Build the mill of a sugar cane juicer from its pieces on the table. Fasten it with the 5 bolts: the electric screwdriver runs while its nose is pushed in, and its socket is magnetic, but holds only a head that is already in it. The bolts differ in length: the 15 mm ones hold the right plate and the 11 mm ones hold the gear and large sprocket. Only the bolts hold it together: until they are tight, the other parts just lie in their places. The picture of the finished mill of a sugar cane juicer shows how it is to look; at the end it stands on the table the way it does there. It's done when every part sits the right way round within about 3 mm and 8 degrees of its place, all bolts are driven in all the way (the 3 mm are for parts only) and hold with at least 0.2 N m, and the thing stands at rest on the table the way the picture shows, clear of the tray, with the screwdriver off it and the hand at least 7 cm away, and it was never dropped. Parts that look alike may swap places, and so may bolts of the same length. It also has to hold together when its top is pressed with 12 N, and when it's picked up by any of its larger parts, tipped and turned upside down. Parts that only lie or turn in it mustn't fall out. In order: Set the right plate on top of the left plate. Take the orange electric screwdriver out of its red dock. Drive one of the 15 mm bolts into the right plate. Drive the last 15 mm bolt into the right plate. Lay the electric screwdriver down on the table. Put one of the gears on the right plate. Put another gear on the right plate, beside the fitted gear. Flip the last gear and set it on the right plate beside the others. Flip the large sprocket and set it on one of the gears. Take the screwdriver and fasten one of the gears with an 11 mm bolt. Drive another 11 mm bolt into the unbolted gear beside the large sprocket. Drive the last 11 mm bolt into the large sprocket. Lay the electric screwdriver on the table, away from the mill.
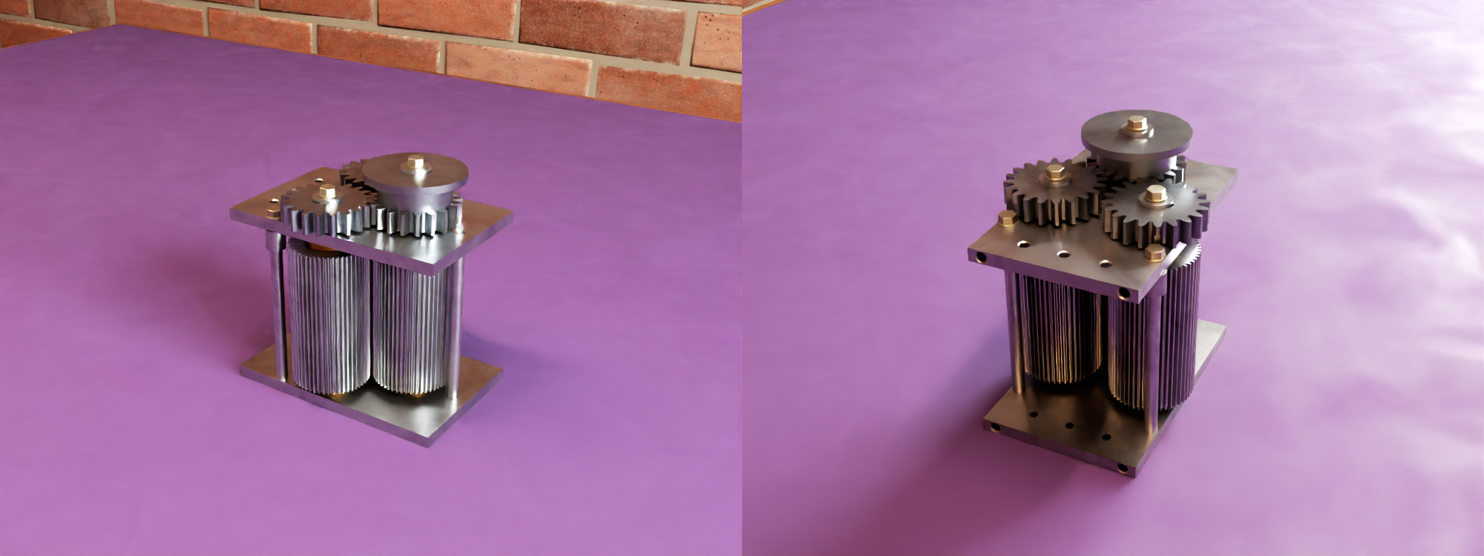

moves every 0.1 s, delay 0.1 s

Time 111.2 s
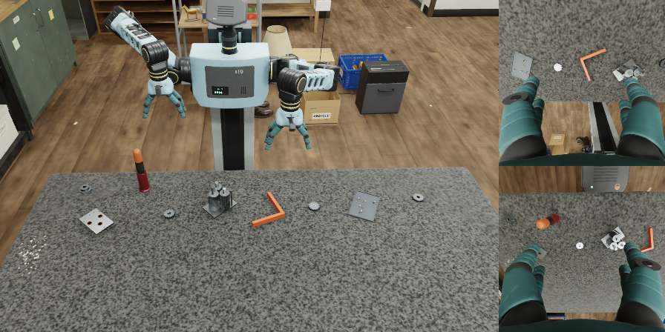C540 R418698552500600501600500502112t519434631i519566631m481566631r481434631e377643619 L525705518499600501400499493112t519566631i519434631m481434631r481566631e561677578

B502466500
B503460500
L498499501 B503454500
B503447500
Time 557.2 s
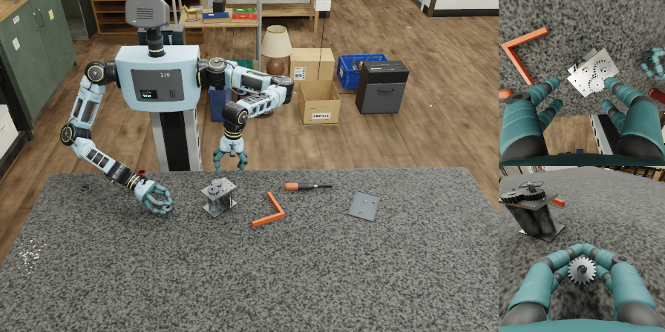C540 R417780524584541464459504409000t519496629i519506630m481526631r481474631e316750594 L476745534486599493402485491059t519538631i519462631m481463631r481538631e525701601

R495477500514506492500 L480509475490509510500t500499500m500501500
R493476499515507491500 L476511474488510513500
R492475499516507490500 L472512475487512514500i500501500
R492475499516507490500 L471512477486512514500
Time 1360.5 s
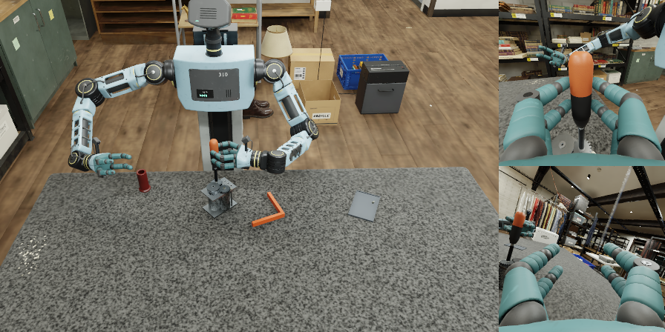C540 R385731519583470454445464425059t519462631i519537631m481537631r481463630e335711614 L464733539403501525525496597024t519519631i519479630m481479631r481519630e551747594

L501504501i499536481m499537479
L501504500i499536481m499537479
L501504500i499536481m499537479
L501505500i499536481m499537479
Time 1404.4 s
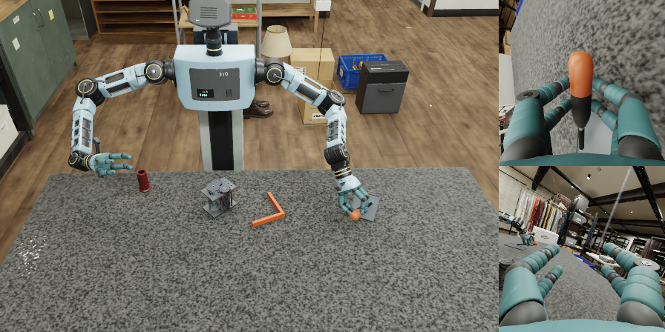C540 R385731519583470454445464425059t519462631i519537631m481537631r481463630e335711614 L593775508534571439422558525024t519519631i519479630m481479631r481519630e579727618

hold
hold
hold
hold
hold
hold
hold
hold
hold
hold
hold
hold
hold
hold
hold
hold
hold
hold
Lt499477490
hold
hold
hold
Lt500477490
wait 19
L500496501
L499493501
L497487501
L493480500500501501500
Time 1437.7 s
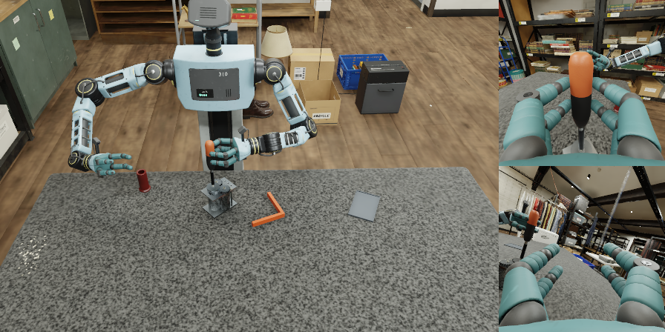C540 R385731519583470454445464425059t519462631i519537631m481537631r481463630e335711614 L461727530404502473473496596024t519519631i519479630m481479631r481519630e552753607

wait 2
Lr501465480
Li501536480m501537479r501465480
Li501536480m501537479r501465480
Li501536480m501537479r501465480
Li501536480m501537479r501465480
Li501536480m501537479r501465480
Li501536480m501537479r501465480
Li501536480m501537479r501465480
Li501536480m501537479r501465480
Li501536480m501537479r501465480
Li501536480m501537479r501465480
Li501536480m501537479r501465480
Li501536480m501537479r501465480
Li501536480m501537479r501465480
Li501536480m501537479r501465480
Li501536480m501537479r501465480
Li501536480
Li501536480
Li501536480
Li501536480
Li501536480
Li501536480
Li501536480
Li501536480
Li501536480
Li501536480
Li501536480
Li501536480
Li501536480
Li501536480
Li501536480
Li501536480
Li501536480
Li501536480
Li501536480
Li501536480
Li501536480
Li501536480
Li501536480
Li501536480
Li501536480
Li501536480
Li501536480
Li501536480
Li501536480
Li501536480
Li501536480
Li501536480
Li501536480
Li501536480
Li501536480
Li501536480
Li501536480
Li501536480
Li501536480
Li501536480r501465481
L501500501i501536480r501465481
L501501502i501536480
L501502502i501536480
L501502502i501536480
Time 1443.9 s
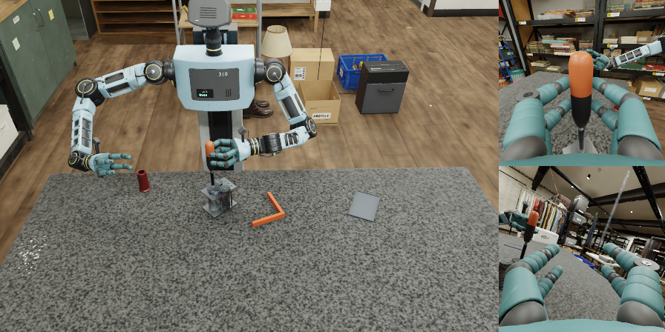C540 R385731519583470454445464425059t519462631i519537631m481537631r481463630e335711614 L461728530404502473473495596024t519519631i519479630m481479631r481519630e552753607

L500502501i501536480
L500502501i501536480
L500502501i501536480
Li501536480
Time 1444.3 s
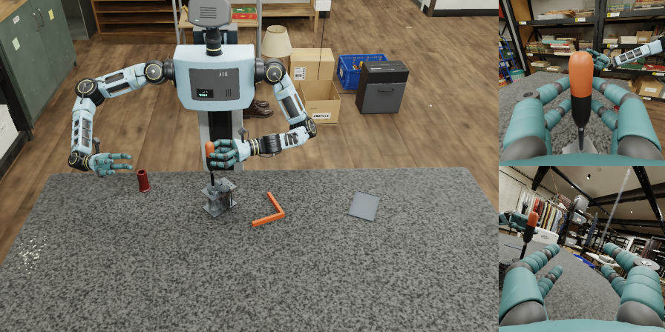C540 R385731519583470454445464425059t519462631i519537631m481537631r481463630e335711614 L461728530404502473473496596024t519519631i519479630m481479631r481519630e551753607

L501503501i501536480
L500503501i501536480
L500503501i501536480
L500503500t499476490i501536480
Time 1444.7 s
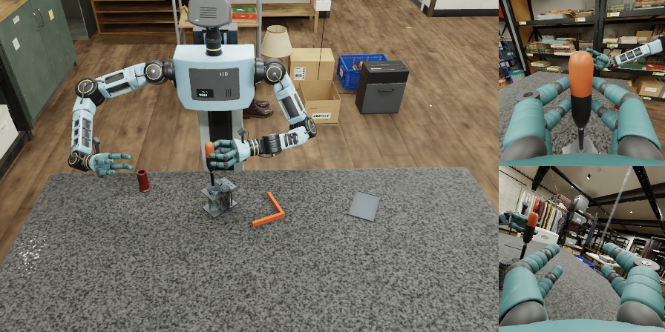C540 R385731519583470454445464425059t519462631i519537631m481537631r481463630e335711614 L461729530404502473473496596024t519519631i519479630m481479631r481519630e551753608

L501503500i501536480
Li501536480
L501504501i501536480m501537480
L502504501i501536480
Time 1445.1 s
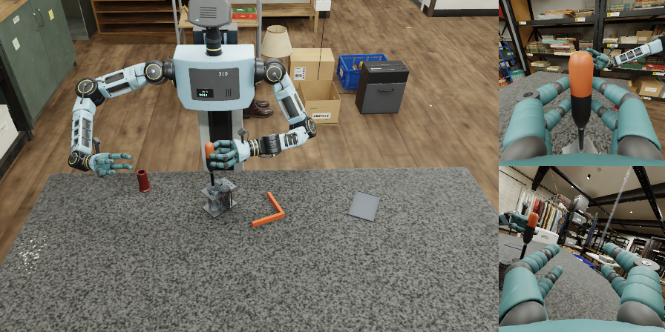C540 R385731519583470454445464425059t519462631i519537631m481537631r481463630e335711614 L461729530404502473473496596024t518519631i519479630m481479631r481519630e551753607

L502504501i501536480
L502504500i501536480
L501504500i501536480
L501504501i501536480
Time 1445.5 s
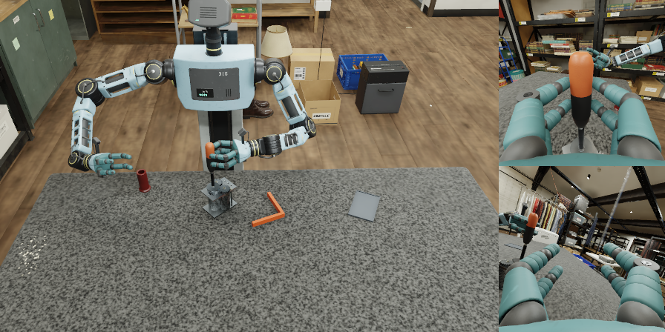C540 R385731519583470454445464425059t519462631i519537631m481537631r481463630e335711614 L461729530404502473473496596024t518519631i519479630m481479631r481519630e551753608

L501504501i501536480
L501505501i501536480
Li501536480
L501505500
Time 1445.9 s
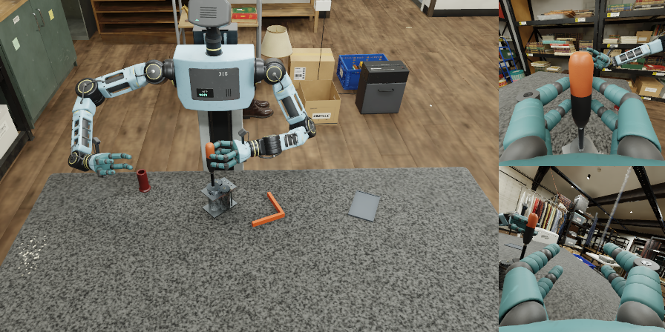C540 R385731519583470454445464425059t519462631i519537631m481537631r481463630e335711614 L461730530404501473473496596024t518519631i519479630m481479631r481519630e551753608

hold
hold
hold
hold
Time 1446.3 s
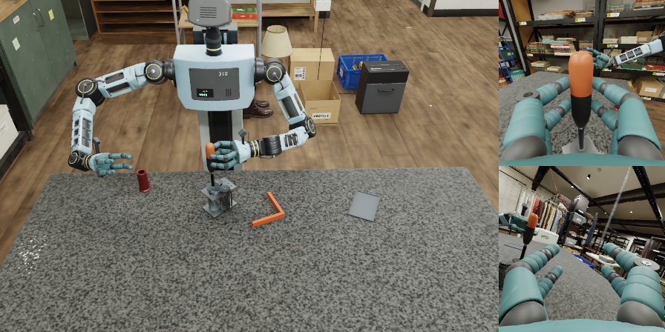C540 R385731519583470454445464425059t519462631i519537631m481537631r481463630e335711614 L461730530404501473473496596024t518519631i519479630m481479631r481519630e551753608

Lt500476490
hold
hold
hold
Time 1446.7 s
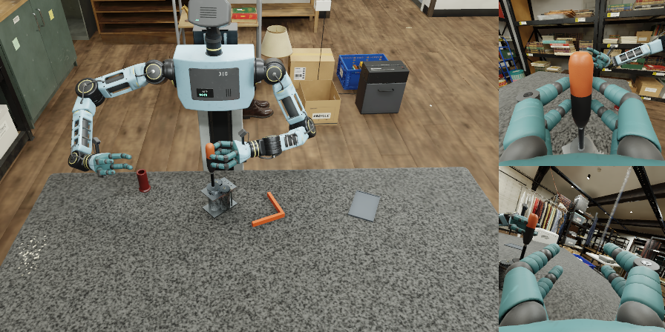C540 R385731519583470454445464425059t519462631i519537631m481537631r481463630e335711614 L461730530404501473473496596024t518519631i519479630m481479631r481519630e551754608

hold
hold
hold
hold
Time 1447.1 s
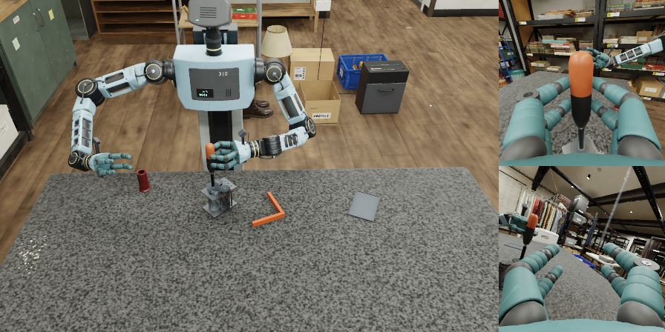C540 R385731519583470454445464425059t519462631i519537631m481537631r481463630e335711614 L461730530404501473473496596024t518519631i519479630m481479631r481519630e551754608

hold
hold
hold
hold
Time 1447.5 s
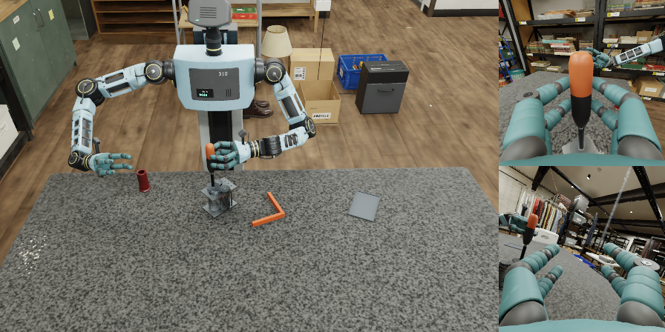C540 R385731519583470454445464425059t519462631i519537631m481537631r481463630e335711614 L461730530404501473473496596024t518519631i519479630m481479631r481519630e551754608

hold
hold
Lt500475489i500534482m500535481r500463479
Lt500474488i500533483m500534482
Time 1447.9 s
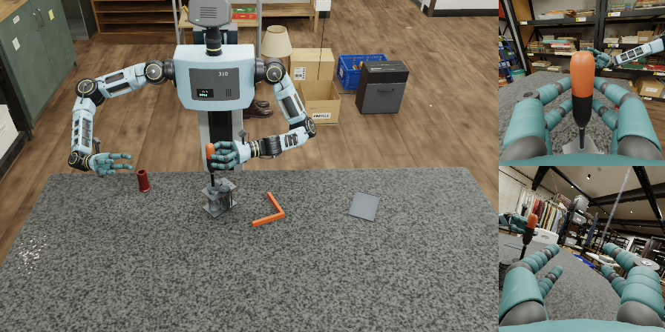C540 R385731519583470454445464425059t519462631i519537631m481537631r481463630e335711614 L461730530404502472472496596024t518521632i519481629m481481630r481521631e551754608

hold
Li500534482
Lm500535481
hold
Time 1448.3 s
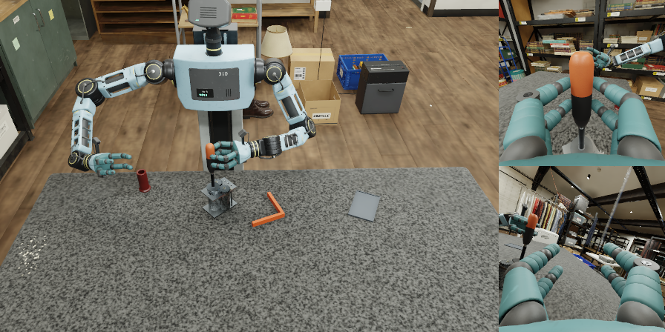C540 R385731519583470454445464425059t519462631i519537631m481537631r481463630e335711614 L461730530404502473473496596024t519520631i519479630m481480630r481520631e551754608

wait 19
Lr500463478
hold
hold
hold
hold
hold
hold
hold
hold
hold
hold
Li500534482
hold
hold
hold
hold
hold
hold
hold
hold
Lm500535482
hold
hold
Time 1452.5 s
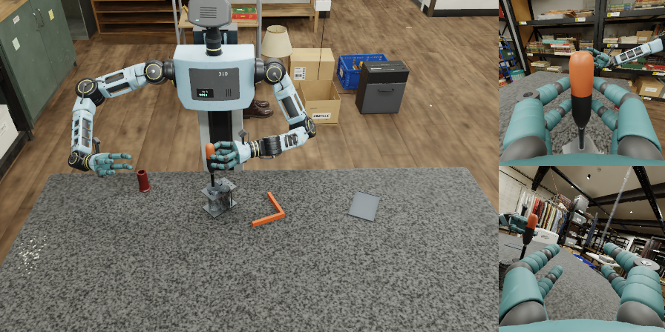C540 R385731519583470454445464425059t519462631i519537631m481537631r481463630e335711614 L461730530404501473473496596024t519520631i519479630m481480630r481520631e551754608

Lt500475488
hold
Lm500535481
L501501501i500535482
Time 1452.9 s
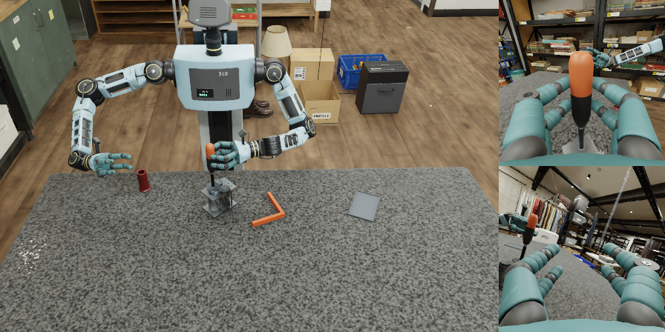C540 R385731519583470454445464425059t519462631i519537631m481537631r481463630e335711614 L461730530404502473473496596024t519519631i519479630m481479631r481519630e551754608

L501499501m500536481
L501496501
L501493501
L500489501t500476489
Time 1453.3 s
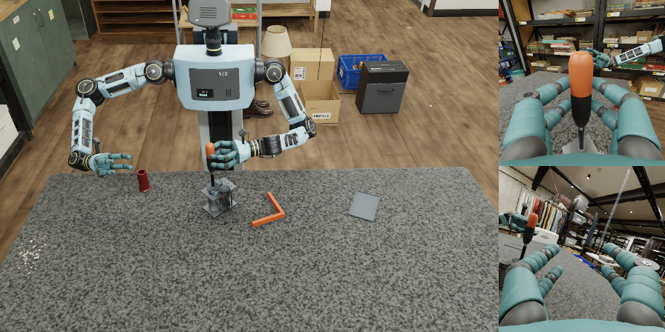C540 R385731519583470454445464425059t519462631i519537631m481537631r481463630e335711614 L461729530404502473473496596024t519519631i519479630m481479631r481519630e551753608

L500485501
L501482502
L502485502i500536481
L502488502
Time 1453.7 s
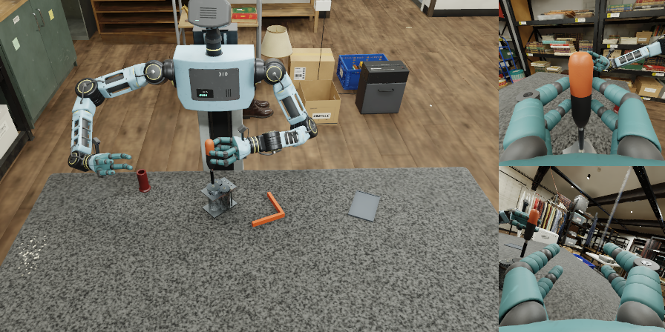C540 R385731519583470454445464425059t519462631i519537631m481537631r481463630e335711614 L461725530404502473473495596024t519519631i519479630m481479631r481519630e552752606

L501493501
hold
hold
hold
hold
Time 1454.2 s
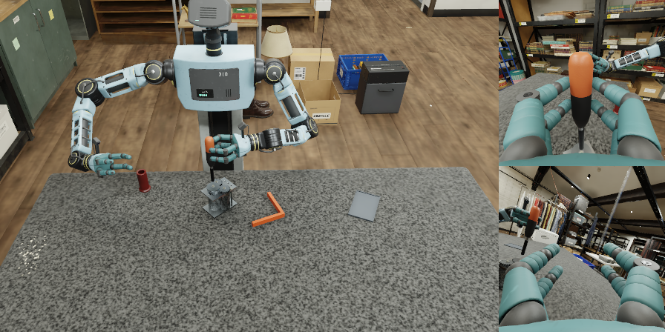C540 R385731519583470454445464425059t519462631i519537631m481537631r481463630e335711614 L461723530404502473473496596024t519519631i519479630m481479631r481519630e553751605

hold
hold
hold
hold
hold
hold
hold
hold
hold
hold
hold
hold
hold
hold
Lm500536480
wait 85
Lr500464479
hold
hold
hold
hold
hold
hold
hold
hold
hold
hold
hold
hold
hold
hold
hold
hold
hold
hold
hold
hold
hold
hold
hold
hold
Lt500476490
hold
hold
hold
hold
hold
hold
hold
hold
hold
hold
hold
hold
hold
hold
hold
hold
hold
hold
hold
hold
hold
hold
hold
hold
Lm499537480
Li499536481
Li499536481
hold
hold
hold
hold
hold
Lr499464479
Lr499464479
Lr499464479
Lr499464479
Lr499464479
Lr499464479
Lr499464479
Lr499464479
Lr499464479
Lr499464479
Lr499464479
Lr499464479
Lr499464479
Lr499464479
Lr499464479
Lr499464479
Lr499464479
Lr499464479
Lr499464479
Lr499464479
Lr499464479
Lr499464479
Lr499464479
Lr499464479
Lm499537479r499464479
Lm499537479r499464479
Li499536481m499537480
Li499536481m499537480
Li499536481m499537480
Lm499537479r499464479
Lm499537479r499464479
Li499536481m499537480
Li499536481m499537480r499464480
Li499536481m499537480r499464480
Li499536480m499537479r499464479
Li499536480m499537479r499464479
Li499536481m499537480r499464480
Li499536481m499537480r499464480
Li499536481m499537480r499464480
Li499536480m499537479r499464479
Li499536480m499537479r499464479
Li499536481m499537480r499464480
Li499536481m499537480r499464480
Li499536481m499537480r499464480
Li499536480m499537479r499464479
Li499536480m499537479r499464479
Li499536481m499537480r499464480
L501497501i499536481m499537480r499465480
L500494501i499536481m499537480r499464480
L501488502i499536480m499537479r499464479
L503482502499501498500i499536480m499537479r499464479
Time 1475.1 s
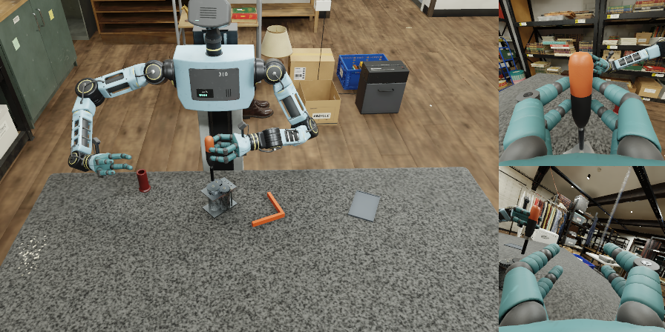C540 R385731519583470454445464425059t519462631i519537631m481537631r481463630e335711614 L461722530404502473473496596024t519519631i519479630m481479631r481519630e553751605

L508480503498501495500i499536481m499537480r499464480
L514485504497502490500i499536481m499537480r499465480
L520493504496503486500i499536480m499537479r499464479
L525501505496504482500i499536480m499537479r499464479
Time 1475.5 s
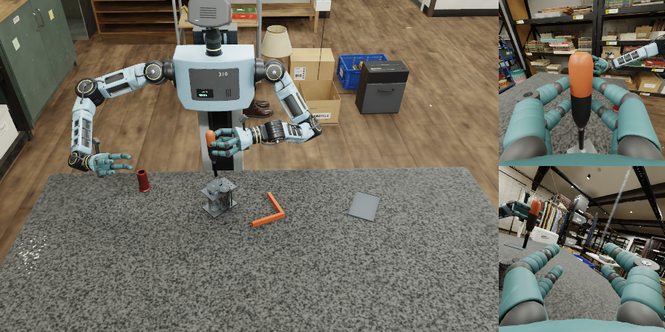C540 R385731519583470454445464425059t519462631i519537631m481537631r481463630e335711614 L464717530404509474474499597024t519519631i519479630m481479631r481519630e555748601

L529507504495505479500i499536481m499537480r499464480
L531512504495505478500i499536481m499537480r499464480
L533515504495506478500i499536480m499537479r499464479
L535517506495506478500i499536480m499537479r499464479
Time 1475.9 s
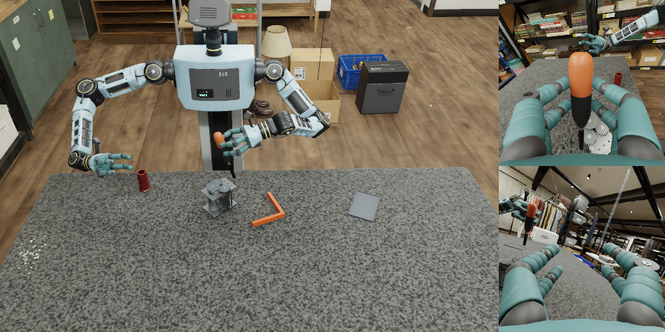C540 R385731519583470454445464425059t519462631i519537631m481537631r481463630e335711614 L473720532407530478481510598024t519519631i519479630m481479631r481519630e563740600

L538520507495507478500i499536480m499537479r499464479
L541522507496507478500i499536481m499537480r499464480
L542525508496508479500i499536481m499537480r499464480
L543526509496508479500i499536480m499537479r499464479
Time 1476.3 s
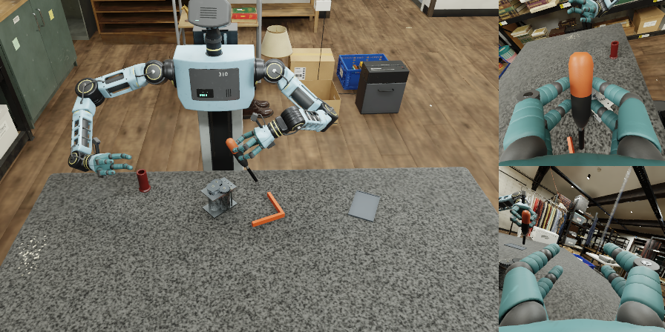C540 R385731519583470454445464425059t519462631i519537631m481537631r481463630e335711614 L487728534416552483492519598024t519519631i519479630m481479631r481519630e570734601

L543528510496509479500i499536480m499537479r499464479
L544527511496509478500i499536480m499537479r499464479
L545528510497509478500i499536481m499537480r499464480
L546529509498509478500i499536481m499537480r499464480
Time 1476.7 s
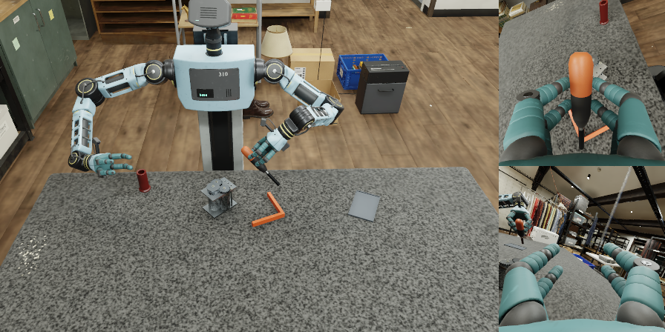C540 R385731519583470454445464425059t519462631i519537631m481537631r481463630e335711614 L501737537430570488507524597024t519519631i519479630m481479631r481519630e576728605

L546531509498508478500i499536480m499537479r499464479
L545532510499508478500i499536480m499537479r499464479
L543532511499508477500i499536480m499537479r499464479
L541532511500508477500i499536481m499537480r499464480
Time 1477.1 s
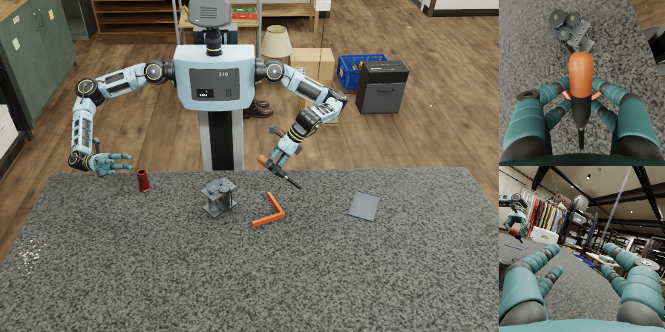C540 R385731519583470454445464425059t519462631i519537631m481537631r481463630e335711614 L517748540448585492522522595024t519519631i519479630m481479631r481519630e580722610

L539531510500508477500i499536481m499537480r499464480
L538532509501508477500i499536480m499537479r499464479
L538534508501507477500i499536480m499537479r499464479
L537537507502507477500i499536480m499537479r499464479
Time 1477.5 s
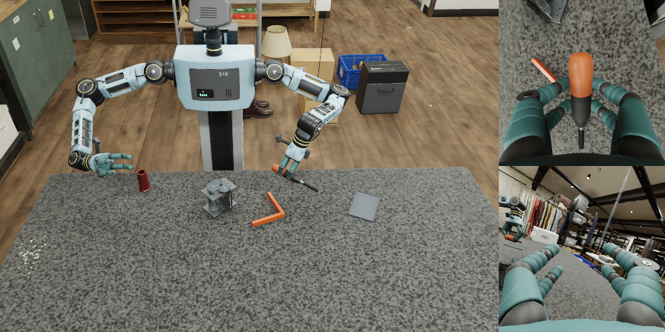C540 R385731519583470454445464425059t519462631i519537631m481537631r481463630e335711614 L533761543474597496536513592024t519519631i519479630m481479631r481519630e583718613

L535540506502506478500i499536481m499537480r499464480
L530543505502506480500i499536481m499537480r499464480
L523544505501504484500i499536480m499537479r499464479
L514540505501503490500i499536480m499537479r499464479
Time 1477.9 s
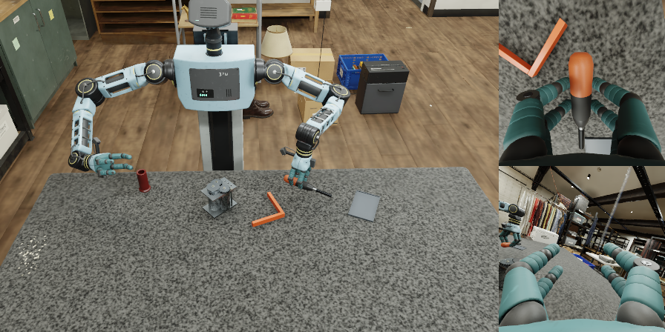C540 R385731519583470454445464425059t519462631i519537631m481537631r481463630e335711614 L543773544495600499544503590024t519519631i519479630m481479631r481519630e582718613

L506533504i499536480m499537479r499465479
L501524503500501498500i499536481m499537480r499465480
L499517502i499536481m499537480r499464480
L500512502i499536480m499537479r499464479
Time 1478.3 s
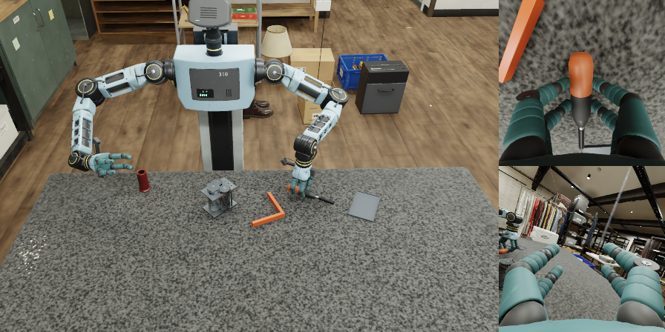C540 R385731519583470454445464425059t519462631i519537631m481537631r481463630e335711614 L546784545501600500545499589024t519519631i519479630m481479631r481519630e581722613

L500509502i499536480m499537479r499464479
L500507501i499536480m499537479r499465479
L500505501i499536481m499537480r499465480
Li499536481m499537480r499465480
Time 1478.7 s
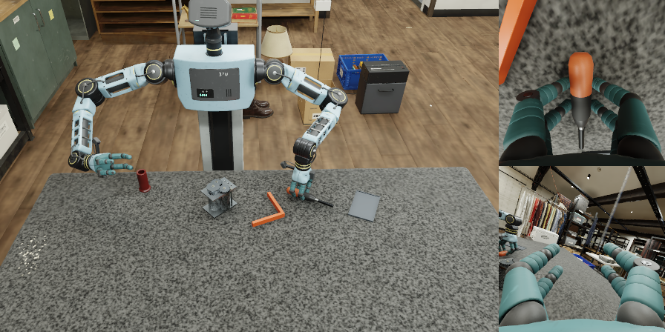C540 R385731519583470454445464425059t519462631i519537631m481537631r481463630e335711614 L546788545502600500546499589024t519519631i519479630m481479631r481519630e580723614

Li499536480m499537479r499464479
Li499536480m499537479r499464479
L500499501i499536480m499537479r499465479
Li499536481m499537480r499465480
Li499536481m499537480r499465480
Li499536481m499537480r499464480
Li499536480m499537479r499464479
Li499536480m499537479r499465479
Li499536480m499537479r499465479
Li499536481m499537480r499465480
Li499536481m499537480r499465480
Li499536481m499537480r499465480
Li499536480m499537479r499464479
Li499536480m499537479r499464479
Li499536480m499537479r499465479
Li499536481m499537480r499465480
Li499536481m499537480r499465480
Li499536481m499537480r499465480
Li499536480m499537479r499465479
Li499536480m499537479r499465479
Li499536480m499537479r499465479
Li499536481m499537480r499465480
Li499536481m499537480r499465480
Li499536481m499537480r499465480
Li499536480m499537479r499465479
Li499536480m499537479r499465479
Li499536480m499537479r499465479
Li499536481m499537480r499465480
Li499536481m499537480r499465480
Li499536480m499537479r499465479
Li499536480m499537479r499465479
Li499536480m499537479r499465479
Li499536481m499537480r499465480
L500500501t500481492i499530486m499531485r499470485
Lt500492498i500512496m500513496r500488496
Lt500501500i500499500m500499500r500501500
Lt500503500i500497500m500497500r500503500
Lt500505500i500496500m500496500r500505500
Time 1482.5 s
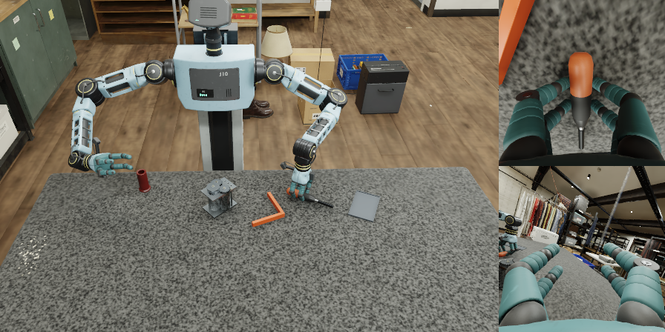C540 R385731519583470454445464425059t519462631i519537631m481537631r481463630e335711614 L546789545502600500546499589027t519520631i519477631m481478631r481520631e580724614

Lt500514500i500488500m500488500r500513500
Lr500511500
L500499501t500508499i500494500m500493500r500508500
Lt500501500m500498500r500503500
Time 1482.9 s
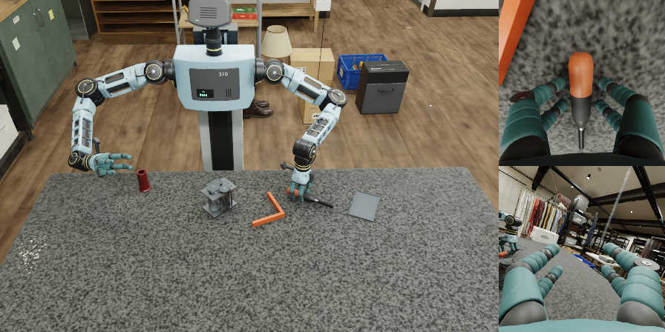C540 R385731519583470454445464425059t519462631i519537631m481537631r481463630e335711614 L546789545502600500546499589050t519533631i519467631m481467631r481531631e580724614

hold
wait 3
L500497501
L500493500
L499488500
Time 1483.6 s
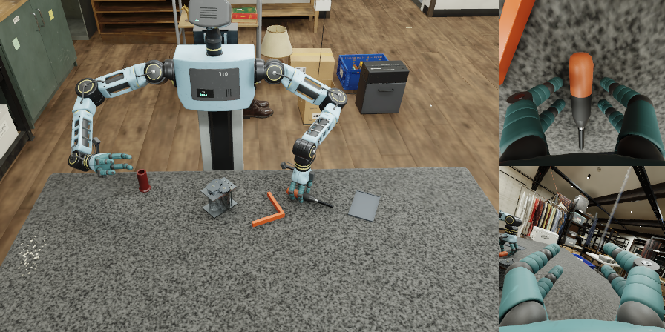C540 R385731519583470454445464425059t519462631i519537631m481537631r481463630e335711614 L546788545502600500546499589050t519533631i519467631m481467631r481533631e580723613

L499484501
L499478502
L500471502
L501468501
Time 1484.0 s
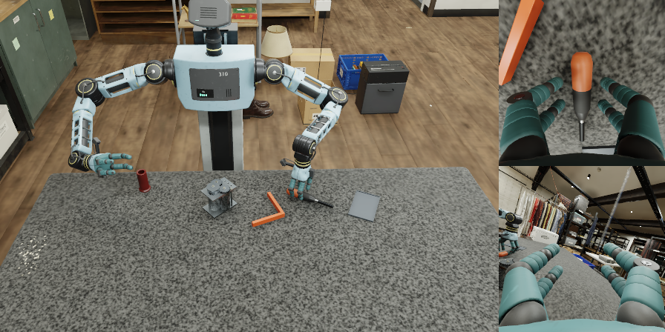C540 R385731519583470454445464425059t519462631i519537631m481537631r481463630e335711614 L545784545502600500545499589050t519533631i519467631m481467631r481533631e581722613

L501468500
L500475500
L500483500
L500491500
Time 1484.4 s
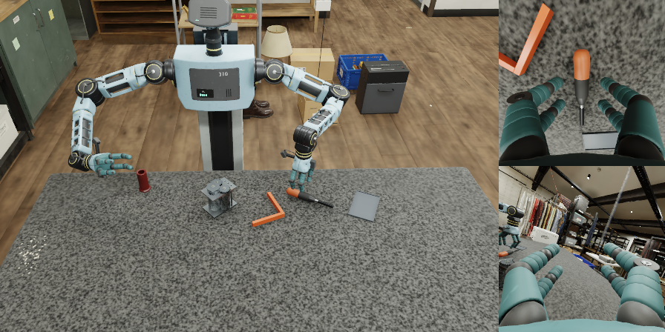C540 R385731519583470454445464425059t519462631i519537631m481537631r481463630e335711614 L545773545502600500546500589050t519533631i519467631m481467631r481533631e582719613

hold
hold
hold
hold
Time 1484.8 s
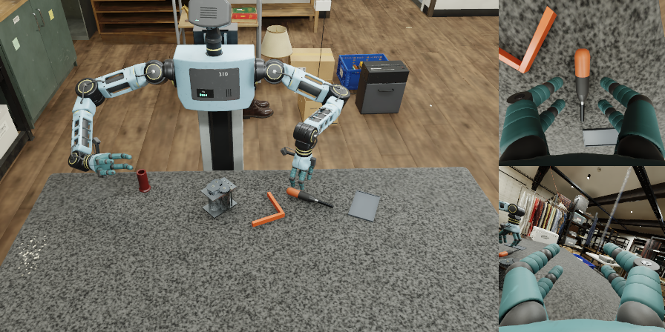C540 R385731519583470454445464425059t519462631i519537631m481537631r481463630e335711614 L545771545502600500546499589050t519533631i519467631m481467631r481533631e582718613

hold
hold
hold
hold
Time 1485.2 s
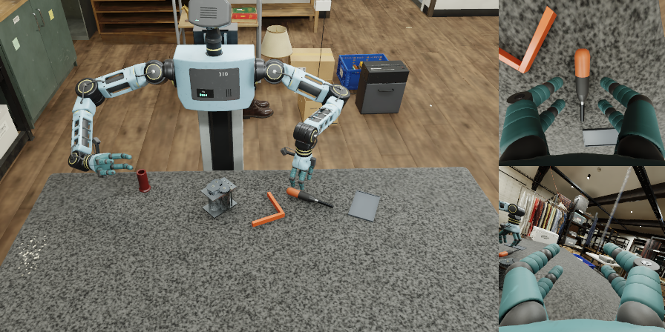C540 R385731519583470454445464425059t519462631i519537631m481537631r481463630e335711614 L545771545502600500546499589050t519533631i519467631m481467631r481533631e582718612

hold
hold
hold
hold
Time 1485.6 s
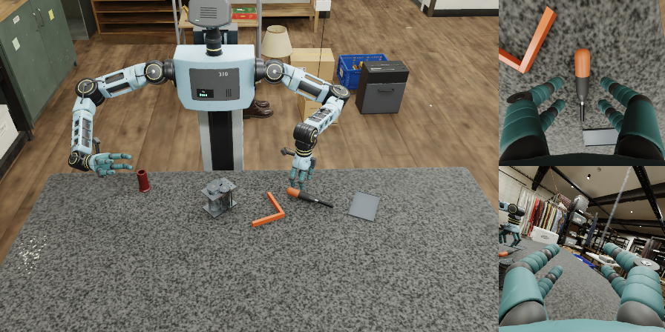C540 R385731519583470454445464425059t519462631i519537631m481537631r481463630e335711614 L545771545502600500546499589050t519533631i519467631m481467631r481533631e582718612

done
